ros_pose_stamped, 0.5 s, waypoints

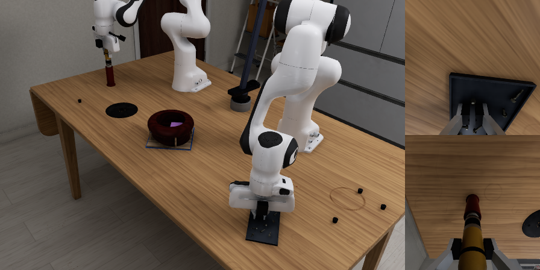R 363 -622 175, 1 0 -100, 0 100 0, 29. L 507 570 16, 4 4 -100, -69 73 0, 7. Camera 1236 1090 859, -57 -63 -53, -75 66 3
right_pose: {position: {x: 0.3626, y: -0.6223, z: 0.1750}, orientation: {x: -0.002, y: 1.000, z: -0.001, w: 0.004}}
right_gripper: {position: 0.0295}
left_pose: {position: {x: 0.5068, y: 0.5695, z: 0.0156}, orientation: {x: -0.370, y: 0.929, z: 0.009, w: 0.027}}
left_gripper: {position: 0.0073}

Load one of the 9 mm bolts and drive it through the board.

right_gripper: {position: 0.0000}
left_gripper: {position: 0.0003}
